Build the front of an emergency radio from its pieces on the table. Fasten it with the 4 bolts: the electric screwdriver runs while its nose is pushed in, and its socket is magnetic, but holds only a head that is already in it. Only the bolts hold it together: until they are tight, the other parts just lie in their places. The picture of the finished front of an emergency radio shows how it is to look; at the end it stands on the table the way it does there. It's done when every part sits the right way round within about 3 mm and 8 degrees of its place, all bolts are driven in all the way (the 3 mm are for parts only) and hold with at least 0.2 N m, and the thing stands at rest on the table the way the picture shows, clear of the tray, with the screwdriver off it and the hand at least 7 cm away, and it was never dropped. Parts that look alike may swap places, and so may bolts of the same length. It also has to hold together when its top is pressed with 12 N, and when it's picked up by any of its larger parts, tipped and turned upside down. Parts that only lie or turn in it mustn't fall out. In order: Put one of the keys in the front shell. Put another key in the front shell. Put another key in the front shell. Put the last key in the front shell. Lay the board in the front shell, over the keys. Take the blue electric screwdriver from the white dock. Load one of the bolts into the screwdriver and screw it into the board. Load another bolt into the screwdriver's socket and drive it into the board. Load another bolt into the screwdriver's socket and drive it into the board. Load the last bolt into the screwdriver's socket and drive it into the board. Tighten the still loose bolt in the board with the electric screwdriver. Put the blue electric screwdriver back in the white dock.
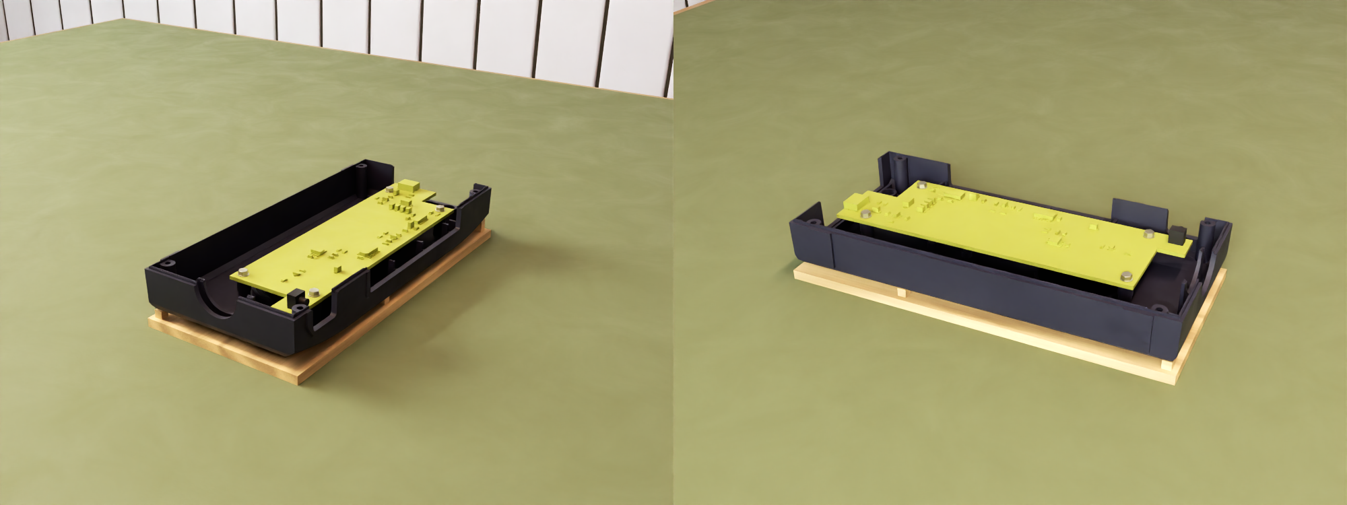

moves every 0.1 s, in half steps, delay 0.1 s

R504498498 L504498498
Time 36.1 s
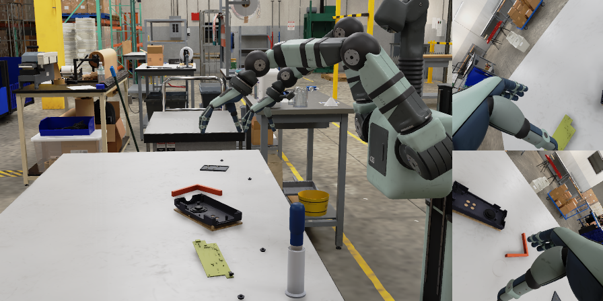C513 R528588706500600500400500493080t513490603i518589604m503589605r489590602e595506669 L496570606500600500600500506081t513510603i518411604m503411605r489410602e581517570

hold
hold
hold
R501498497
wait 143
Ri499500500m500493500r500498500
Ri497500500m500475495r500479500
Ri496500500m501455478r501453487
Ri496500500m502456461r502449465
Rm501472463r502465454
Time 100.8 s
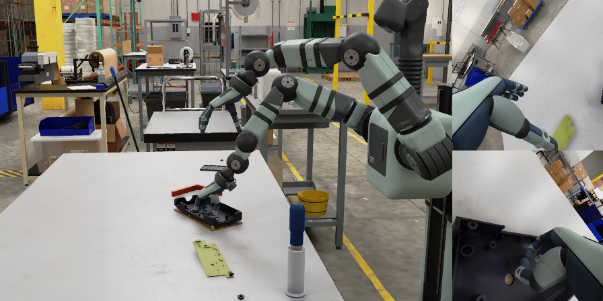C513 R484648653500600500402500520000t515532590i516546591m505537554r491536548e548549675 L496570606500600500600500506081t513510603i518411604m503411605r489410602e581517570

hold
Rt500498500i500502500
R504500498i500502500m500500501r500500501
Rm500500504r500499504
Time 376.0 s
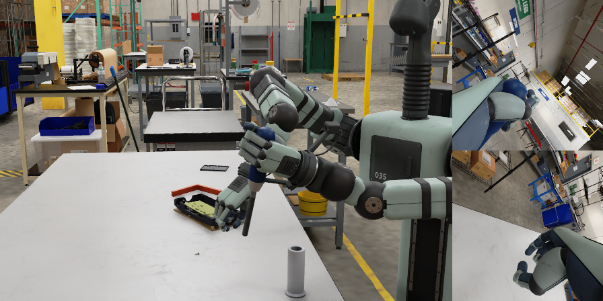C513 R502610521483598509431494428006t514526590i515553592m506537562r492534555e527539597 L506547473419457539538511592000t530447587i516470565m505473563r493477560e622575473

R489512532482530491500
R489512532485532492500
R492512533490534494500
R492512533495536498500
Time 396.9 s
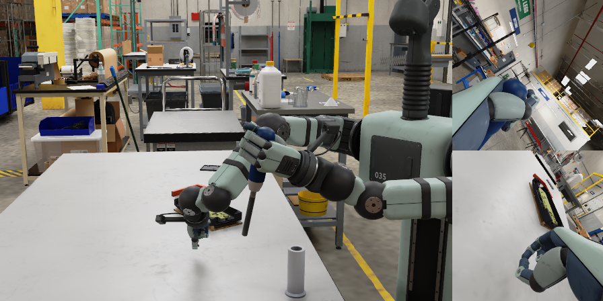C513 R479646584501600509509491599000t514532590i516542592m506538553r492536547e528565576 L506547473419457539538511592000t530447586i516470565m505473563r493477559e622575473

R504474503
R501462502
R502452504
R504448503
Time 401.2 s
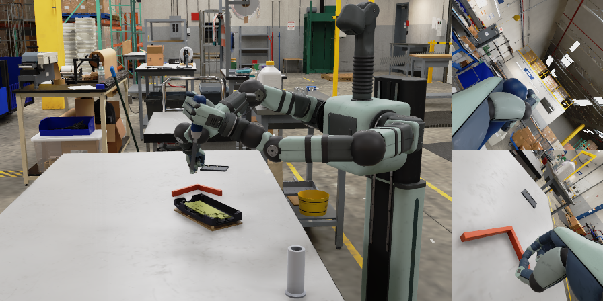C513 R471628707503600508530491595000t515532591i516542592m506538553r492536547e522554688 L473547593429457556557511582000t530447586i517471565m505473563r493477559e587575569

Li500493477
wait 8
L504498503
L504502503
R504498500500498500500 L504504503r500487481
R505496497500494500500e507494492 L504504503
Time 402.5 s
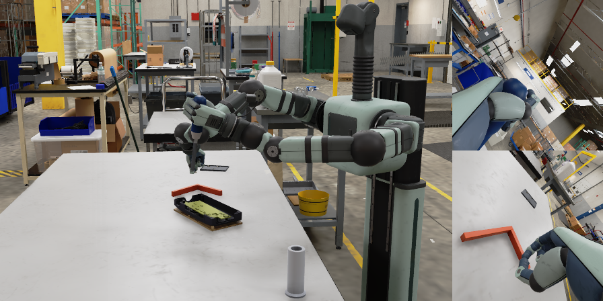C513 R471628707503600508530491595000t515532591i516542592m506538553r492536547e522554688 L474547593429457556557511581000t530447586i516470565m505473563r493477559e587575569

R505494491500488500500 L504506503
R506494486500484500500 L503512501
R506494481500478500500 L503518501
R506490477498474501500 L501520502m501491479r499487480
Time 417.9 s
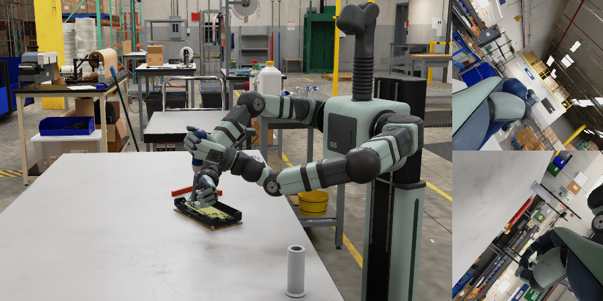C513 R476621596433524430572500431000t515532591i516542592m506538553r492536547e520563686 L474569594429457555556512582000t531447586i516470565m505473563r493477560e585586571

R502492504
hold
hold
hold
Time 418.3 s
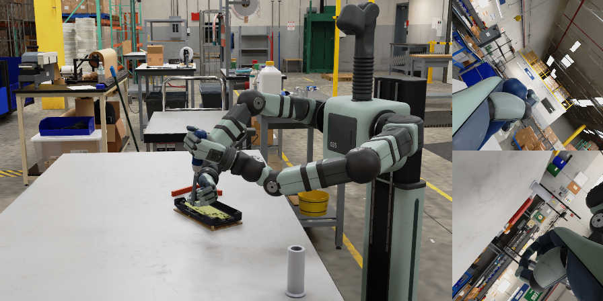C513 R476620596433524430572500431000t515532591i516542592m506538553r492536547e521562686 L474569594429457555556512582000t531447586i516470565m505473563r493477560e585586571

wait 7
R503496501
hold
R504496500
R504496498 Lr499487480
R504494498
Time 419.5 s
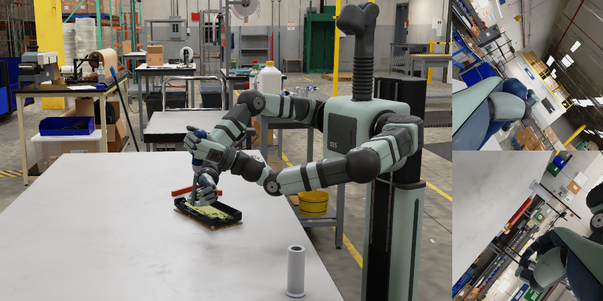C513 R476620596433524430572500431000t515532591i516542592m506538553r492536547e521562686 L474569594429457555556512582000t531447586i516470565m505473563r493477560e585586571

R504496498
R504496500
hold
R503496501
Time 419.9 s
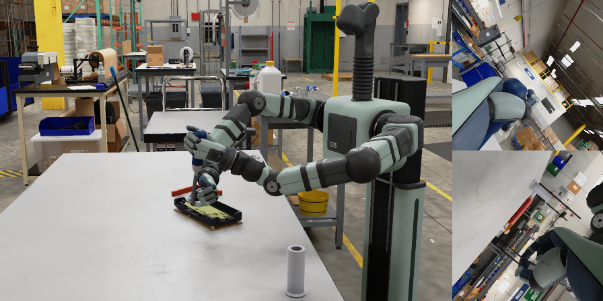C513 R477620595433524430572500431000t515531591i516542592m506538553r492536547e521562685 L473569593429457555556512582000t531447586i516470565m505473563r493477560e585586571

Rt500511494i502490492
hold
hold
Ri502490493
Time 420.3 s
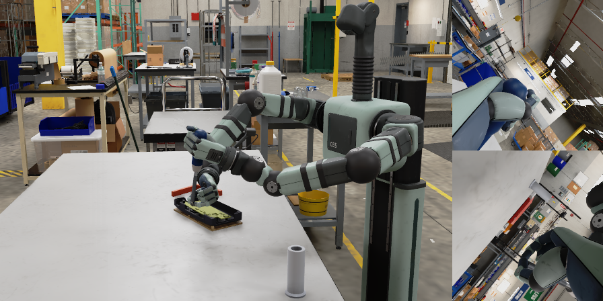C513 R477620595433524430572500431000t515531591i517541591m506538553r492536547e521562685 L473569593429457555556512582000t531447586i516470565m505473563r493477560e585586571

hold
hold
R504498503
R504498503504500503500
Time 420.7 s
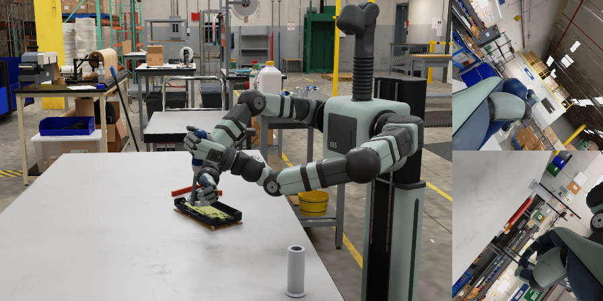C513 R477620595433524430572500431000t515531591i516541591m506538553r492536547e521562685 L473569594429457555556512582000t531447586i516470565m505473563r493477560e585586571

R504498503512498507500
R502496504521498512500
R502496504525500515500
R503496501528500515500e520472486
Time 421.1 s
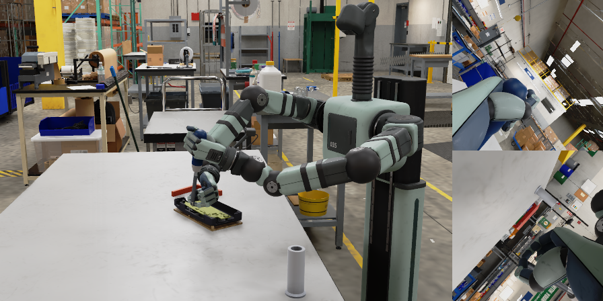C513 R477620595432528432573512432000t515531591i516541591m506538553r492536547e523559684 L473569594429457555556512582000t531447586i516470565m505473563r493477560e585586571

R501496502531502509500
R502496504529502506500
R503498505518500514500
R500498504502498521500
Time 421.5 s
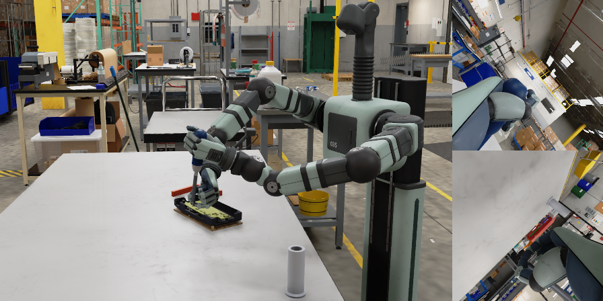C513 R477620595429536439570532436000t515531591i516541591m506538553r492536547e528552680 L474569593429457555556512582000t531447586i516470565m505473563r493477560e585586571

R501498502486496516500
R501498502479496503500
R502498504488500488500
R504496503496502482500t499511493 Li501493477
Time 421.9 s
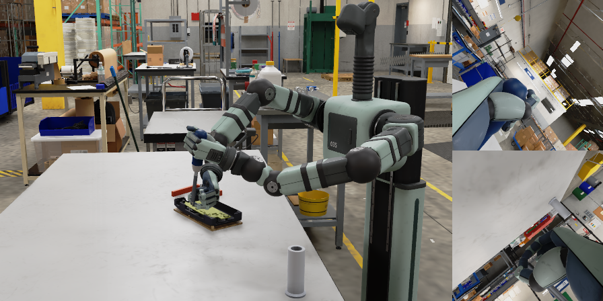C513 R476620595428525435569531435000t515531591i516541591m506538553r492536547e528553680 L473569593429457555556512582000t531447586i516470565m505473563r493477560e585586571

R504494503500502487500
R503496501
hold
hold
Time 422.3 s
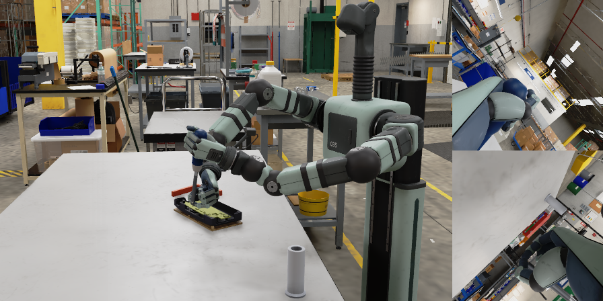C513 R477620595430531436571525434000t515531591i516541591m506538553r492536547e527553681 L474569593429457555556512582000t531447586i517471565m505473563r493477560e585586571

hold
R504496503500498500500i502491493
R504496505501488497500 Li500493477
R503496505502478495500
R501496506504474494500 Lm500491480
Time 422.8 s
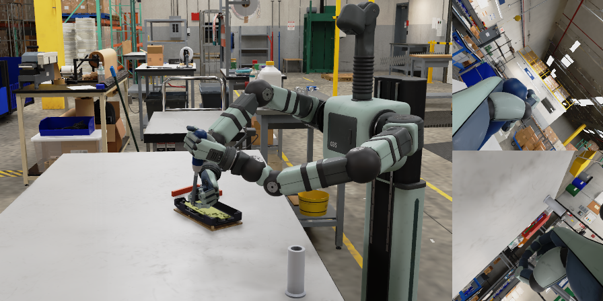C513 R477620595432531434573525437000t515531591i516541591m506538553r492536547e526554682 L474569593429457555556512582000t531447586i517471565m505473563r493477559e585586571

R501496506503478496500
R502496504500500500500
R504496500495522504500
R506496499495534509500
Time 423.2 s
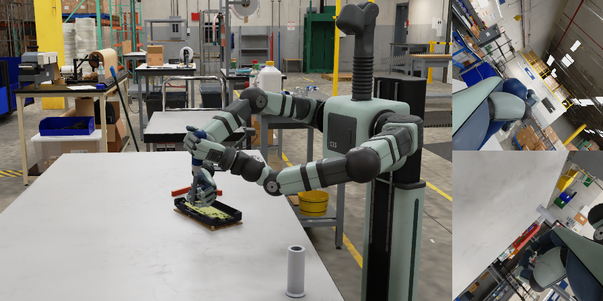C513 R477620595441534427581524446000t515531591i516541591m506538553r492536547e523559684 L473569594428457555556512582000t531447586i516470565m505473563r493477560e585586571

R506496499495534509500
R504496503496522506500
R502498504
hold
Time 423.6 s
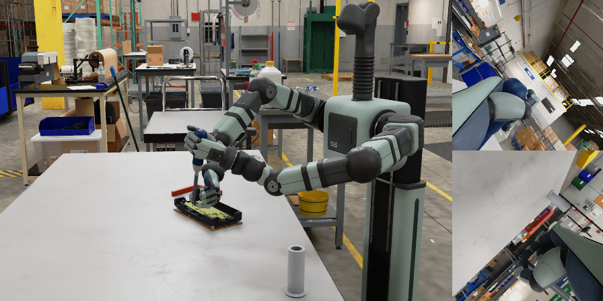C513 R477620595425529440566526430000t515531591i516541591m506538553r492536547e529551680 L474569593429457555556512582000t531447586i516470565m504473563r493477560e585586571

hold
Ri502491494
hold
R504496503499506503500e497500504 Lt497490494
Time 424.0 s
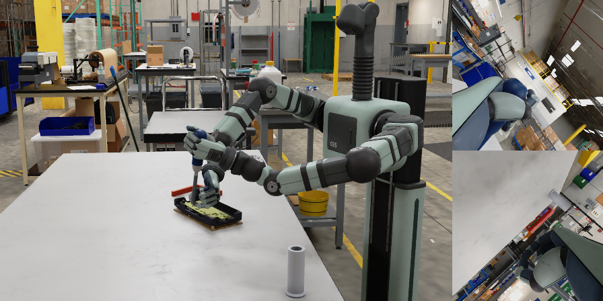C513 R477620595425528440566526429000t515531591i516541591m506538553r492536547e529551680 L474569594428457555556512582000t531447586i516470565m504473563r493477560e585586571

R503498501497516504500e498496505
R504496500497520504500
R503496501498520505500e505496497 Lm501491480
R503496501497514504500
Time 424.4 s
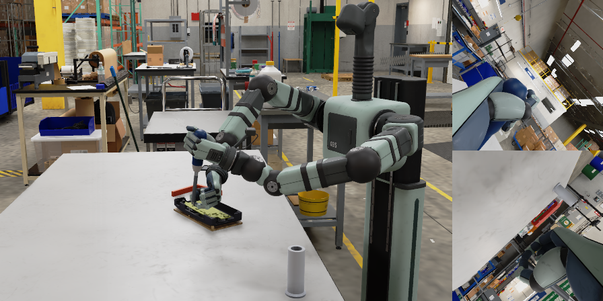C513 R477620595418526449557526422000t515531591i516541591m506538553r492536547e530550680 L474569594428457555556512582000t530447587i516470565m504473563r493477559e585586571

hold
Rt500512493
hold
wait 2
R503498501501506502500
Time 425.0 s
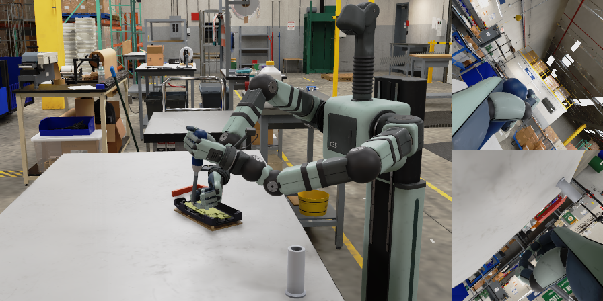C513 R477620595416525452553526420000t515532591i516541591m506538553r492536547e530549680 L474569593428457555556512582000t530447587i516470565m505473563r493477559e585586571

R503498501499516503500t500512492e500504496 Lt498490494m500491480
R503498501496520506500e494508501
R501498502496520506500
R502498504499514503500
